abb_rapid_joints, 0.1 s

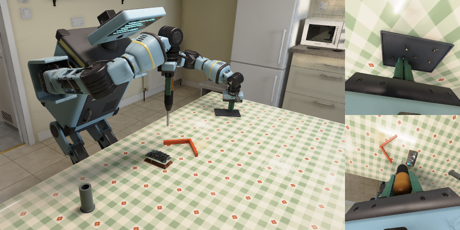R joints 132 11 -69 84 -81 114 47, 493 -21 1061, -1 0 -100, 49 -87 0, 34. L joints 111 67 -92 72 -102 86 -53, 508 591 777, -12 22 -97, -87 -49 0, 2. Torso joints 342. Base. Camera 1109 -866 1429, -52 74 -41, 81 59 3
T_ROB_R: MoveAbsJ [132.0,10.6,-69.4,83.6,-81.3,113.6,47.1], vmax, fine, tool0;
T_ROB_R: g_MoveTo 34.2;
T_ROB_L: MoveAbsJ [111.0,66.6,-91.8,72.2,-102.2,86.2,-53.1], vmax, fine, tool0;
T_ROB_L: g_MoveTo 1.6;
Set_torso [342.2];
Set_base [0.0,0.0,0.0];

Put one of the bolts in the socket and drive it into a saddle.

T_ROB_R: MoveAbsJ [132.1,10.6,-69.4,83.5,-81.2,113.7,47.1], vmax, fine, tool0;
T_ROB_R: g_MoveTo 0.0;
T_ROB_L: MoveAbsJ [111.0,66.7,-91.8,72.3,-102.1,86.3,-52.6], vmax, fine, tool0;
T_ROB_L: g_MoveTo 7.7;
Set_base [0.0,-0.2,0.0];
